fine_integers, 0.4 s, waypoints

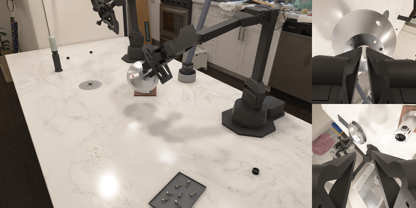R 377 -65 310, -8 82 -57, -58 -51 -64, 26. L 382 203 196, -1 -76 -65, 26 -63 73, 6. Camera 831 974 565, -47 -73 -49, -84 54 0
37708,-6528,30952,-21253,6255,4344,2629,38162,20301,19624,22696,2993,-1495,639

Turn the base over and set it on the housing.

42783,-3246,30452,-16925,9402,5523,2629,39071,16157,22624,18235,5243,-3840,1083
